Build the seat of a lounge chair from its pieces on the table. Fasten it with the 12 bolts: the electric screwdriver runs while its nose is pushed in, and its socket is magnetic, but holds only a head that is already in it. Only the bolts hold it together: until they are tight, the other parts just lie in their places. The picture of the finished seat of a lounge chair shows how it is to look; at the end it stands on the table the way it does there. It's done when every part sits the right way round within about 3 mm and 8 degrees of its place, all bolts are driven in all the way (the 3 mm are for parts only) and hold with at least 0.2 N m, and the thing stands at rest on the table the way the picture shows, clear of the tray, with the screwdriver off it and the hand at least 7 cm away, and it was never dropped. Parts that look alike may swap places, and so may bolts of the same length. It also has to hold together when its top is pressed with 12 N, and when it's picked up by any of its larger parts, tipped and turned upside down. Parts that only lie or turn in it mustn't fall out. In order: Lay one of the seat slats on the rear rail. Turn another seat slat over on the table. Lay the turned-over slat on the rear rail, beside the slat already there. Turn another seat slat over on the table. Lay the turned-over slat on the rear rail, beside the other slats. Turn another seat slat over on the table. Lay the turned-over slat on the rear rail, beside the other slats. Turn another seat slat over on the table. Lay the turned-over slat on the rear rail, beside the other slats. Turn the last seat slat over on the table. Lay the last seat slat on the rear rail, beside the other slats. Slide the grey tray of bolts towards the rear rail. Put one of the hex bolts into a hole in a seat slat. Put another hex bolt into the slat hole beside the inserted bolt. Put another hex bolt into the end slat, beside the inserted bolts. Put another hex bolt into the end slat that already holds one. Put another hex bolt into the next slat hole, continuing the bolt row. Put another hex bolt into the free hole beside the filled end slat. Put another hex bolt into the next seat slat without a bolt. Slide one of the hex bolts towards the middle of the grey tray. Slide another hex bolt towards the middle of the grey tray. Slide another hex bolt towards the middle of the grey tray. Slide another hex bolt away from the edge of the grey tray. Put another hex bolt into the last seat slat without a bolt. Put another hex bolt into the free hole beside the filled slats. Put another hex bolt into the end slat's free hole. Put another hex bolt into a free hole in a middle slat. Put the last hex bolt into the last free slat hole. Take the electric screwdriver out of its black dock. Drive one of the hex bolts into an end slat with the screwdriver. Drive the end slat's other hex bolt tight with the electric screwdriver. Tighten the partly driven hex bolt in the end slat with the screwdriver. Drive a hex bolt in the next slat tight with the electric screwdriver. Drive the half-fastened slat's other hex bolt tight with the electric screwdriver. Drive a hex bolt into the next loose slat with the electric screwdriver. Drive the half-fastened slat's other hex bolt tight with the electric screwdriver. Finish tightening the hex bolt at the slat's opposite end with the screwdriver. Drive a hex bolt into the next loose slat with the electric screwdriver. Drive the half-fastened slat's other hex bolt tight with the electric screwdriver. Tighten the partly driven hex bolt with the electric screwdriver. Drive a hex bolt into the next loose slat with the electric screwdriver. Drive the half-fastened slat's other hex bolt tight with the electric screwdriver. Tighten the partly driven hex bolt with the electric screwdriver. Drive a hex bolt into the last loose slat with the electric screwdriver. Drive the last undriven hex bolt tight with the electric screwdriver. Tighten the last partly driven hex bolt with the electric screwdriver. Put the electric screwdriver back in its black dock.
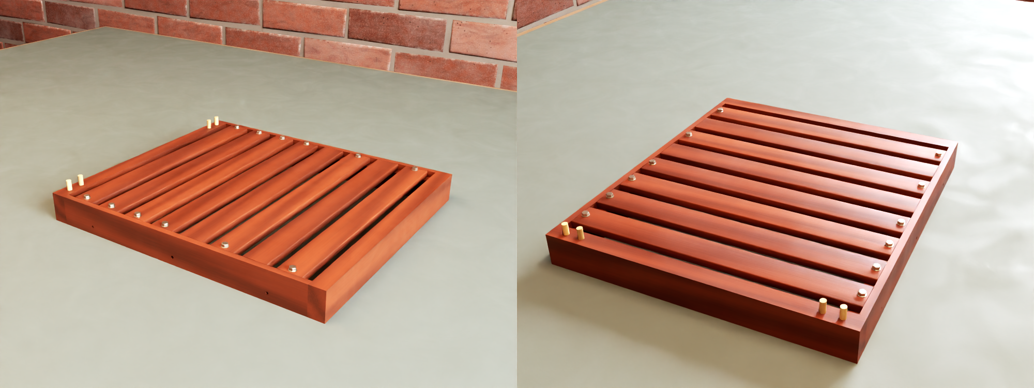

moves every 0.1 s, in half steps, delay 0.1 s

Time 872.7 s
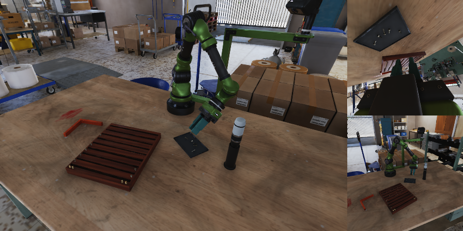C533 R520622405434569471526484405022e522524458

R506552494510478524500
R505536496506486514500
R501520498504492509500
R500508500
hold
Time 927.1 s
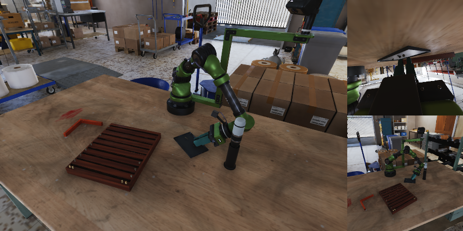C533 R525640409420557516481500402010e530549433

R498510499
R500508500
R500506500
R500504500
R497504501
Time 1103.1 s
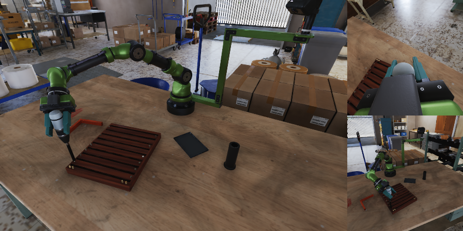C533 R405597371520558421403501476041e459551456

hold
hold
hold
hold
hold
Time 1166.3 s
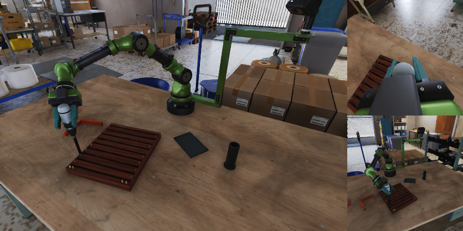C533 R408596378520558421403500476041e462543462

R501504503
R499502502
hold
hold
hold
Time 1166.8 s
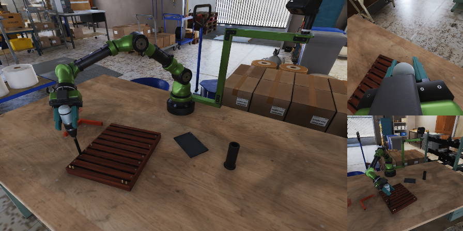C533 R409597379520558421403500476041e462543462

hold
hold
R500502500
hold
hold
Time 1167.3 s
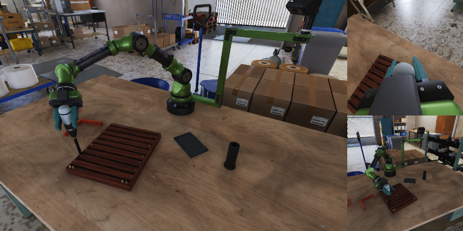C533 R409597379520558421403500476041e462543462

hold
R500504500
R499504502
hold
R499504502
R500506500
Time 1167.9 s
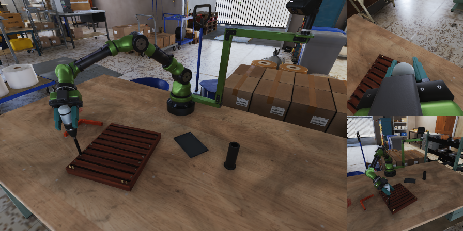C533 R408597379520558421403500476041e462543462

R500508500
hold
hold
hold
hold
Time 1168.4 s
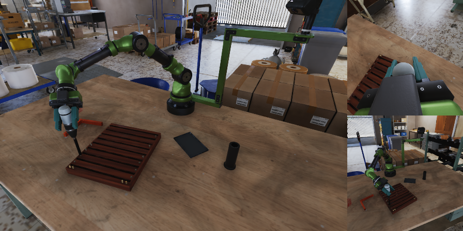C533 R408597378520558421403500476041e462543462

hold
hold
hold
hold
hold
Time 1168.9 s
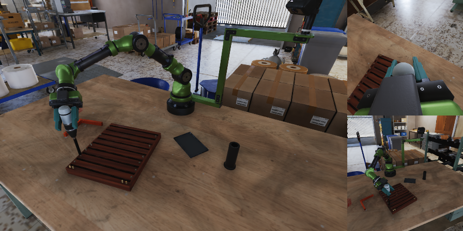C533 R408597379520558421403500476041e462543462

hold
hold
hold
hold
hold
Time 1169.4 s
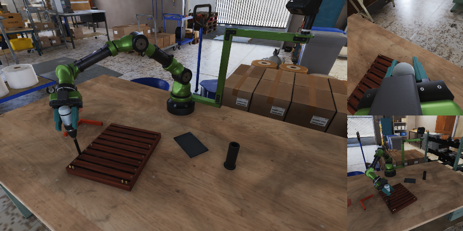C533 R408598379519558421403499476041e462543462

hold
hold
hold
hold
hold
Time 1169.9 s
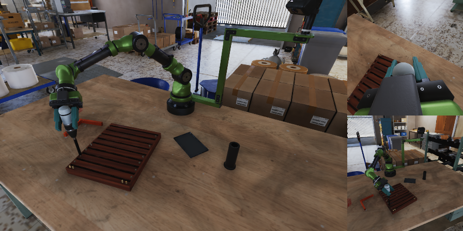C533 R408598379519558421403499476041e462543462

hold
hold
R500504500
hold
hold
R500504500
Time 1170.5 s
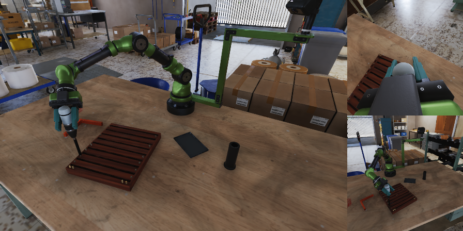C533 R408598379520558421403500476041e462543462

hold
R500506500
R500508500
R500508500
R502510501
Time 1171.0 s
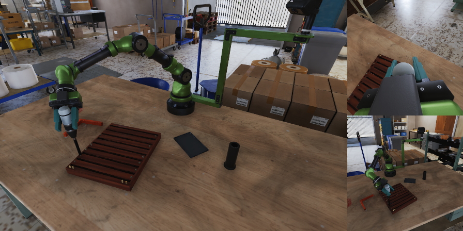C533 R408598379520558421403500476041e461543462

hold
R503510499
hold
hold
hold
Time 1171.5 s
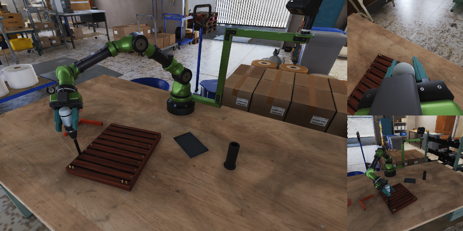C533 R408599378519558421403499476041e462543462

hold
hold
R501508498
hold
R501508498
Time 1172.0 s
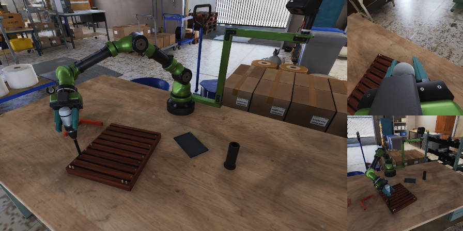C533 R408599378519559421403499476041e461543462

R501510498
hold
hold
R500508500
hold
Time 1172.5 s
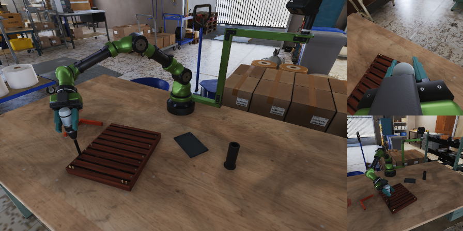C533 R408599378520559421403500476041e461544461

hold
hold
R502508501
hold
R502506501
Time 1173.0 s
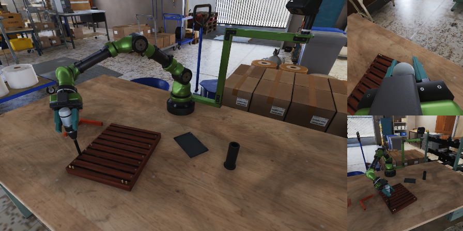C533 R408599378520558421403500476041e461544461

R502504501
R500502500
R500500500
R501500503
R502500501501500498500
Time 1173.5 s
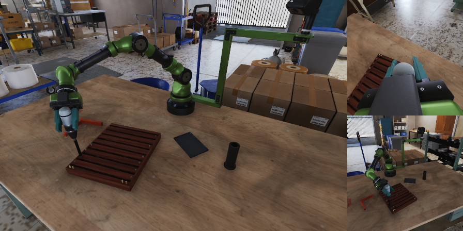C533 R408599379520558421403500476041e461543462

hold
R502502501
hold
hold
hold
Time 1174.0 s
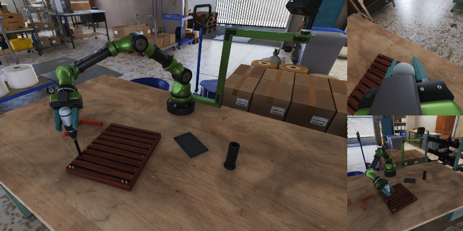C533 R408598379520558421403499475041e461543462

hold
hold
hold
hold
hold
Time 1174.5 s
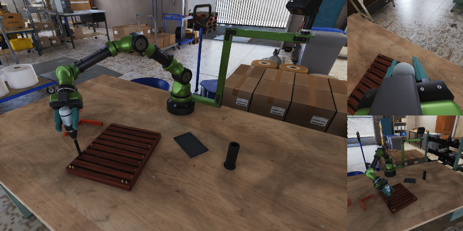C533 R408598379520558421403499475041e461543462

hold
hold
R500504500
hold
R502506501
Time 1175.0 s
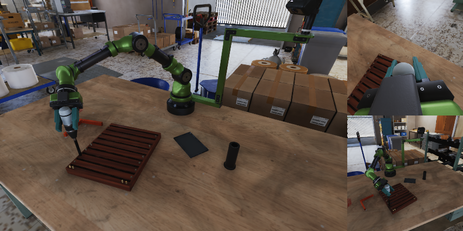C533 R408598379520558421403500475041e461543462

R502508501
R501510498
R501510498
R501510498
R503512499
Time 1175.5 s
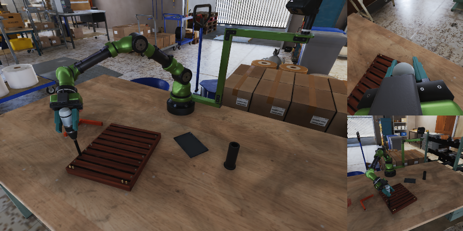C533 R408599378520559421403500475041e461544462

R502510501
R500512500
hold
hold
R502512501
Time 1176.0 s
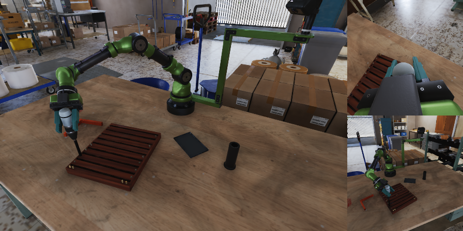C533 R408600378520559421403500476041e461544461

hold
hold
hold
R500512500
hold
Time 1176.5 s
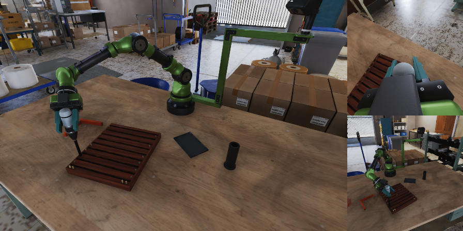C533 R408600378520558421403500475041e461544461

hold
hold
hold
hold
hold
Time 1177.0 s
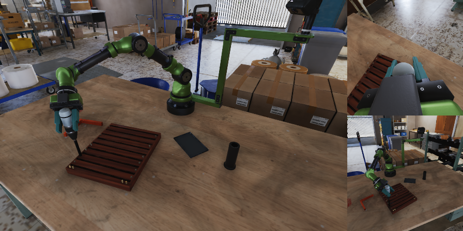C533 R408600378520558421403500475041e461544462

hold
hold
hold
hold
hold
hold
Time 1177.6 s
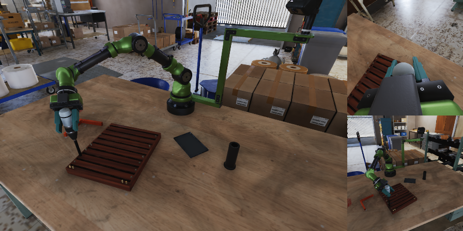C533 R408600378520558421403500475041e461544462

hold
hold
hold
hold
R502510501
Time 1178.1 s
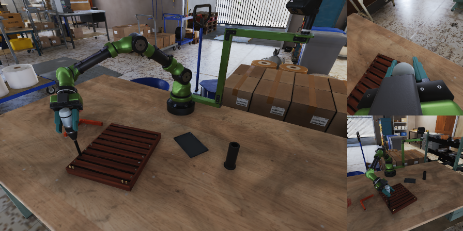C533 R408600378520558421403500476041e461544462

R501506503
R501502503
R504498502502500501500
R513502498503500506500
R521506495506500514500
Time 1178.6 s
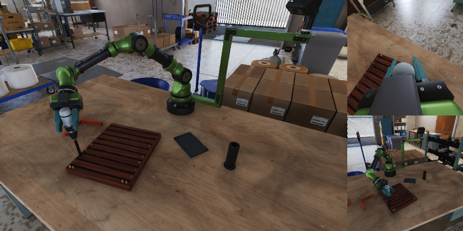C533 R408599379520558421403499475041e461543462

R532510495507500522500
R538514493508500527500
R540514492509500530500
R538514493507502529500
R535512494507500524500
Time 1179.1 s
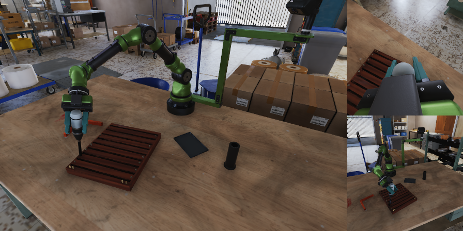C533 R417601377506565424406479474041e472534462

R528508494506500519500
R517498498503500511500
R513488498502500501500
R524480493500500496500e520492497
R542478486498500492500
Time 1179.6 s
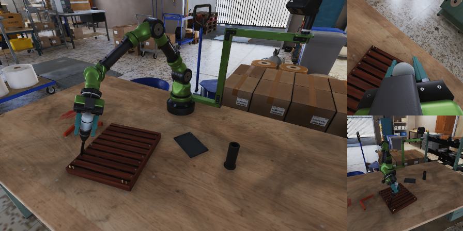C533 R424602375496568427410466474041e479529463

R560482480498500487500
R572486475496500482500
R580486473495500479500
R580488473495500479500
R582488474495500479500
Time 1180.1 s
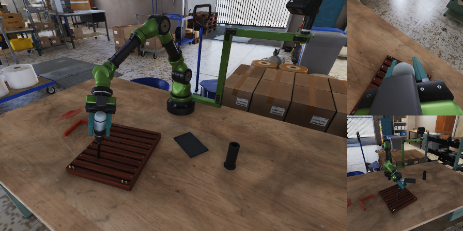C533 R441598370505565425406478475041e486526464

R584488475495500479500
R582488474495500479500
R573488473497498480500
R554490479499498486500
R534492487498500492500
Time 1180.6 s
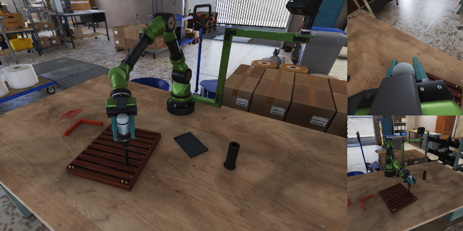C533 R463595362518560422403497475041e490524464

R514496494
R503498499
hold
hold
hold
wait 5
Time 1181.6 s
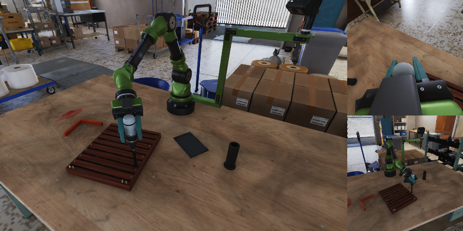C533 R468595360520558421403500475041e491524464

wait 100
R498502499
R496506498
R496510500
R497514501
R499512502
hold
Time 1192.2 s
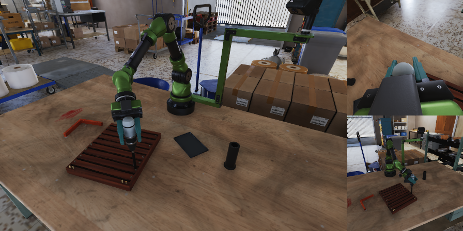C533 R467597360520558421403500475041e490525463

R500502500
hold
hold
R500500500
R502500501
R502500501
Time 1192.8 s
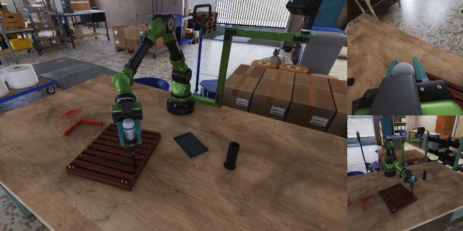C533 R467598360520558421403500475041e490525463

hold
R502500501501500498500
hold
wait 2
R502502501
hold
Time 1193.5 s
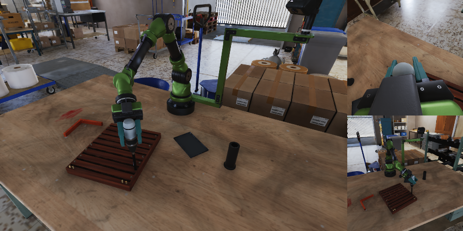C533 R467598360520558421403499475041e490525463

hold
hold
R500500500
R500502500
hold
